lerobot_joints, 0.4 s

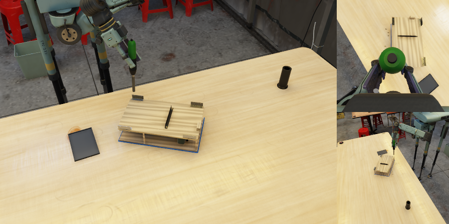R joints -85 111 60 121 88 103 83, 630 196 1009, 33 40 -86, 84 -54 7, 30. Torso joints 561. Base. Camera 1669 -11 1713, -69 23 -68, 34 94 -3
{"j1.pos": -85.1, "j2.pos": 111.3, "j3.pos": 60.3, "j4.pos": 121.1, "j5.pos": 87.7, "j6.pos": 103.4, "j7.pos": 83.3, "grip.pos": 25, "t1.pos": 560.6, "forward.pos": 0.0, "left.pos": 0.0, "turn_left.pos": 0.0}

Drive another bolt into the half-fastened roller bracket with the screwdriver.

{"j1.pos": -100.4, "j2.pos": 103.2, "j3.pos": 57.6, "j4.pos": 118.5, "j5.pos": 81.8, "j6.pos": 98.2, "j7.pos": 71.2, "grip.pos": 1, "t1.pos": 560.6, "forward.pos": 0.0, "left.pos": 0.0, "turn_left.pos": 0.0}
